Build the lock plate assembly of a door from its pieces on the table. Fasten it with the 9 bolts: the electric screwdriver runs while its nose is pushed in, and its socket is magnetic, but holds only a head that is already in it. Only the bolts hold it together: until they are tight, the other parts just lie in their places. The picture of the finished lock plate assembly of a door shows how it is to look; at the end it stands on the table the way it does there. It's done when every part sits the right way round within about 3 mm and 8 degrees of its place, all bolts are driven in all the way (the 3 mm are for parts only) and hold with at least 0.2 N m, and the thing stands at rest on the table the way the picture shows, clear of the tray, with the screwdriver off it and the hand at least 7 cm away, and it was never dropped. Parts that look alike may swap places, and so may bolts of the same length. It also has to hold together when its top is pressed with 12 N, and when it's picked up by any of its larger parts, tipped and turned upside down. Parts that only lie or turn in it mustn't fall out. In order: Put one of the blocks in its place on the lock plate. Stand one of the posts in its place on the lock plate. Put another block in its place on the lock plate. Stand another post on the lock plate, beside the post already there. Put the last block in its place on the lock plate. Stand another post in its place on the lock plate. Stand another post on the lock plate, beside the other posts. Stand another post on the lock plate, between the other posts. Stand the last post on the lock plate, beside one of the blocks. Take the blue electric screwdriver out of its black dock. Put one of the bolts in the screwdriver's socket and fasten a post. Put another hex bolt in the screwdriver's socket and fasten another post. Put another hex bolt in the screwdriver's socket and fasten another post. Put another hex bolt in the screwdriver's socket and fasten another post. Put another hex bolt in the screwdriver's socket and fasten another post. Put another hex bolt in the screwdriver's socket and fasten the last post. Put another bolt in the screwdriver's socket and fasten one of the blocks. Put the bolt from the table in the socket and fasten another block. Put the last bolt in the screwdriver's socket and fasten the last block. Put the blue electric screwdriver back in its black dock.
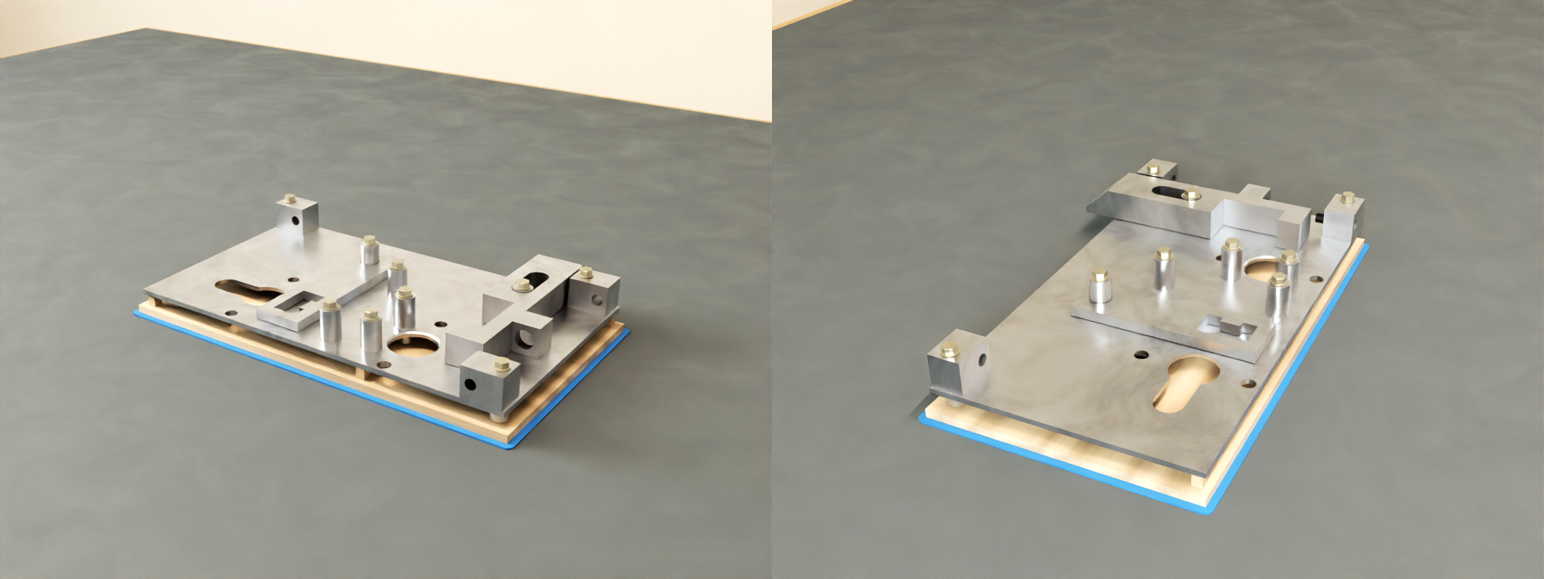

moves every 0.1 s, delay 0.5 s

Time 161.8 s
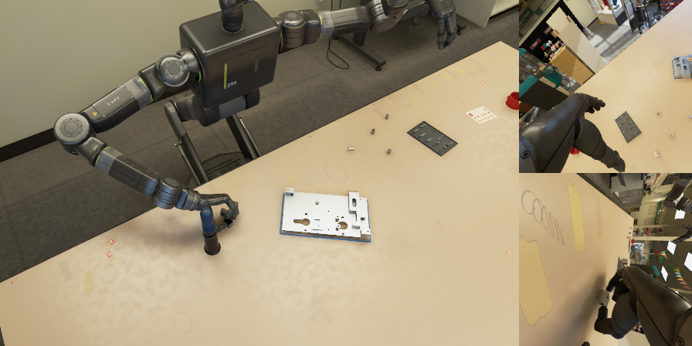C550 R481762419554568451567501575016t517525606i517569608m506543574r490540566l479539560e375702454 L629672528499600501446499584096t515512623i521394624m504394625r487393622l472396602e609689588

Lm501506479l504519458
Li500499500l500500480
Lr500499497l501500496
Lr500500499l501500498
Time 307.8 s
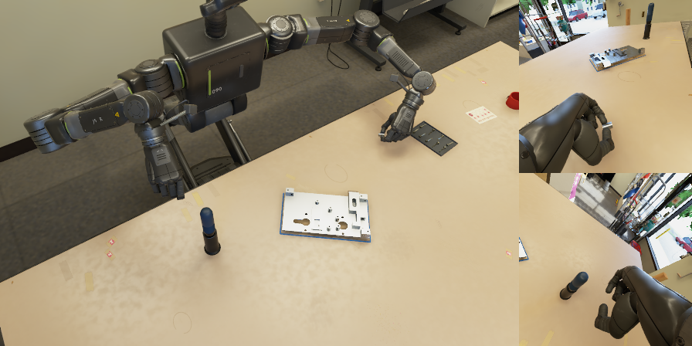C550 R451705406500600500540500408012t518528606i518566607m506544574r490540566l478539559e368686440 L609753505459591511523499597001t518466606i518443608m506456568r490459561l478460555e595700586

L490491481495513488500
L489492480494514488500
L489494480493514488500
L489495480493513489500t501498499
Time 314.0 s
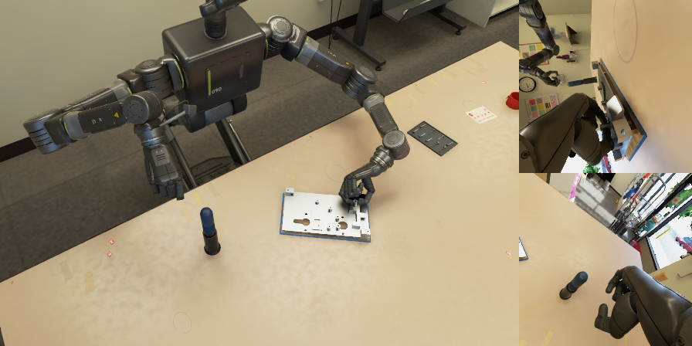C550 R451705406500600500540500408012t518528606i518566607m506544574r490540566l478539559e368686441 L574754430489556418599503489001t518466606i518443608m506456568r490459561l478460555e589724539

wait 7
L500498500
L500495500
L500493500
L499492501
L499494502
hold
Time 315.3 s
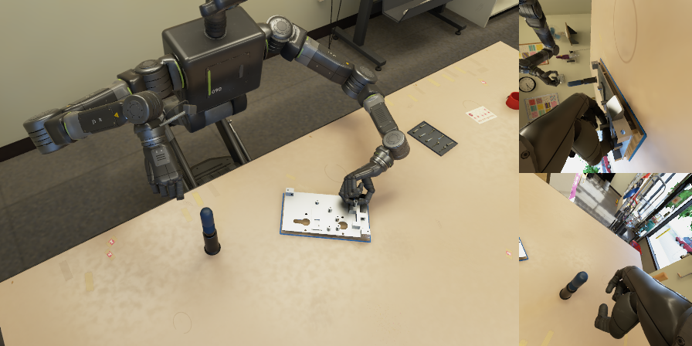C550 R451705406500600500540500408012t518528606i518566607m506544574r490540566l478539559e368686441 L574754430490556418599503489001t518466606i518443608m506456568r490459561l478460555e589724539

hold
hold
hold
hold
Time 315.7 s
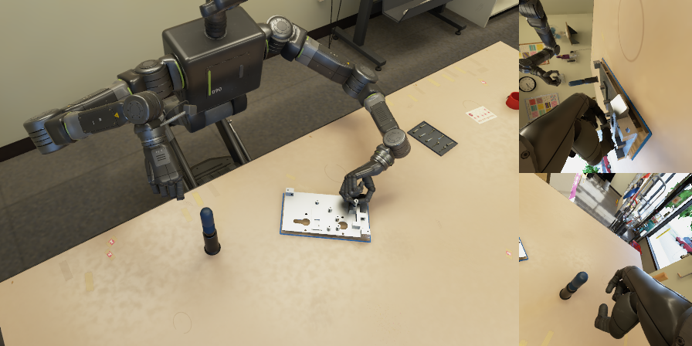C550 R451705406500600500540500408012t518528606i518566607m506544574r490540566l478539559e368686441 L574752430490556418599503489001t518466606i519444608m506456568r490459561l478460555e589723539

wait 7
L500499501497500499500
L500499502494501497500
L500499504493501495500
L500498504492501495500e503501509
L500498504492502495500
L500499504492502495500
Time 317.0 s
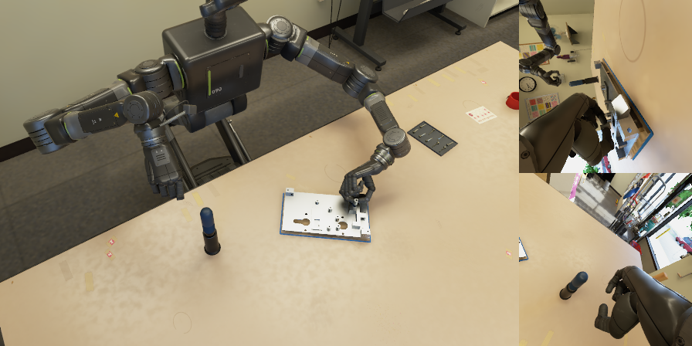C550 R451705406500600500540500408012t518528606i518566607m506544574r490540566l478539559e368686441 L574752430490554417599502489001t518466606i519444608m506456568r490459561l478460555e589724540

L499499502495501496500
hold
L500498501499500500500
hold
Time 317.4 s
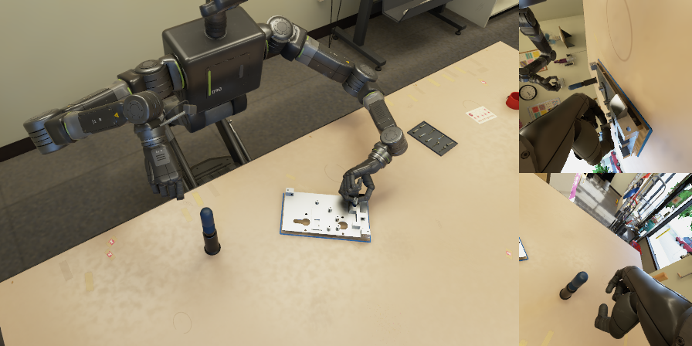C550 R451705406500600500540500408012t518528606i518566607m506544574r490540566l478539559e368686441 L574751431491547412599495488001t518466606i519444608m506456568r490459561l478460555e590725543

hold
hold
hold
hold
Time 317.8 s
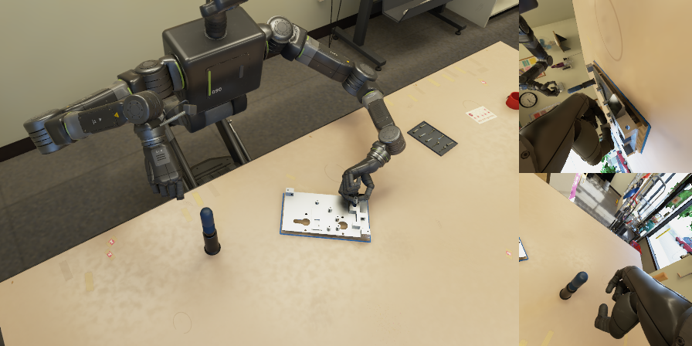C550 R451705406500600500540500408012t518528606i518566607m506544574r490540566l478539559e368686440 L574751431492542409599490487001t518466606i519444608m506456568r490459561l478460555e590726545

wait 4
L500500501
L500501501
L500502501
L500502501
L499501501
hold
L498499501
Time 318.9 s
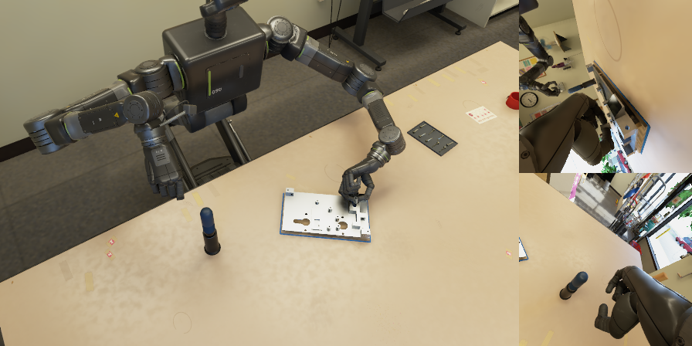C550 R451705406500600500540500408012t518528606i518566607m506544574r490540566l478539559e368686440 L574752431492542409599490487001t518466606i519444608m506456568r490459561l478460555e590726545

L498500501
L500500501500500502500
L501500501500500506500
L502500501501499508500
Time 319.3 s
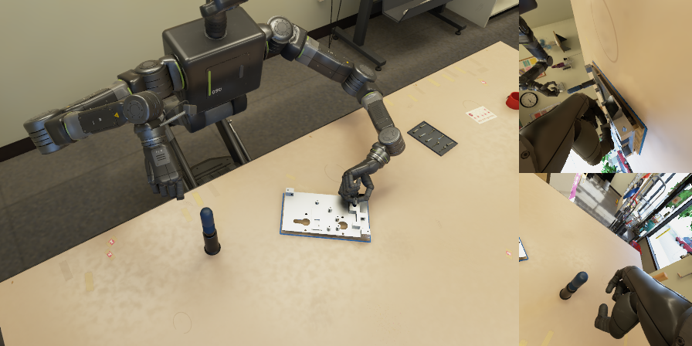C550 R451705406500600500540500408012t518528606i518566607m506544574r490540566l478539559e368686440 L574752431492542409599490487001t518466606i519444608m506456568r490459561l478460555e589726545

L502500500501499508500
L502500500
L501501501500500502500
hold
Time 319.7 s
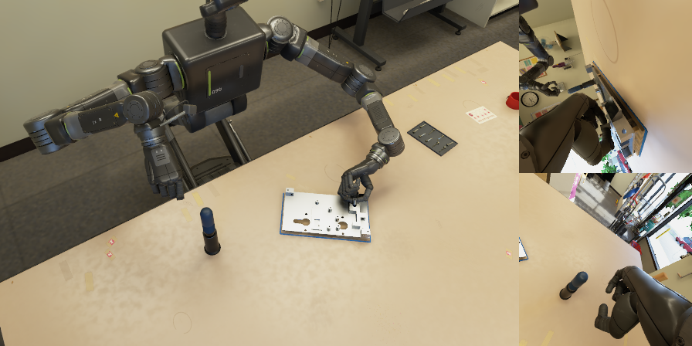C550 R451705406500600500540500408012t518528606i518566607m506544574r490540566l478539559e368686440 L574753432491541409599492487001t518466606i519444608m506456568r490459561l478460555e589727545

hold
hold
hold
hold
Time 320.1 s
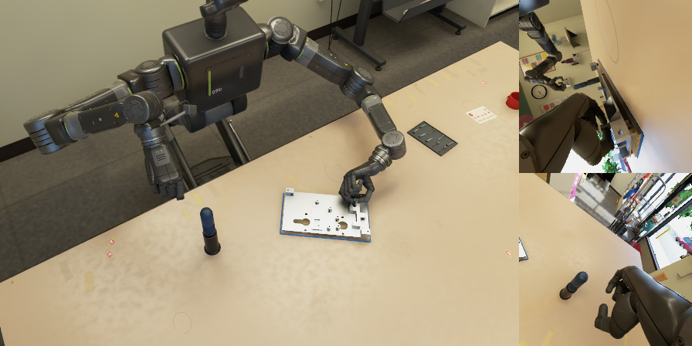C550 R451705406500600500540500408012t518528606i518566607m506544574r490540566l478539559e368686440 L575753431488542410599502488001t518466606i519444608m506456568r490459561l478460555e588729544

Lt501499500
hold
hold
Lt500498499i500503498
